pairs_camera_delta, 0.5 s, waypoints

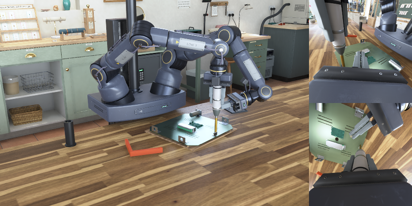R 264 -9 1446, 2 95 32, 92 10 -37, 35. L 277 20 1528, -96 28 -7, -16 -30 94, 2. Base. Camera 614, -2 -95 -31

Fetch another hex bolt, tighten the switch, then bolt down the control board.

R: position x=+0 y=+3 z=+0 rotation rx=-0.2 ry=+0.2 rz=+0.0 grip=-35 | L: position x=-1 y=+0 z=-3 rotation rx=-0.1 ry=+0.0 rz=-0.2 grip=-1 | base forward=+0 left=+0 turn_left=+0.0
